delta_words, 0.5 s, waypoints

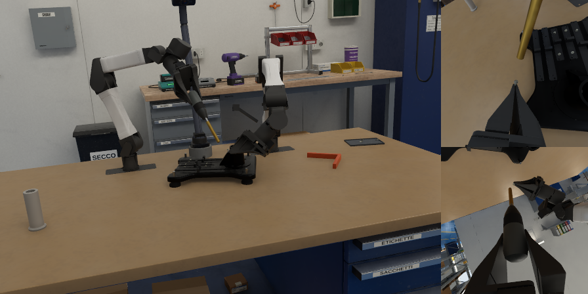R -101 206 1419, 48 48 -73, 88 -22 43, 37. L 15 367 1321, -72 69 -12, 23 39 89, 1. Camera 1251, -2 26 97, 100 6 0

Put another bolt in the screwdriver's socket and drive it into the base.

R right 0 close 10 L left 20 up 12 away 10 tipaway 1 cw 1 tipleft 1 close 1
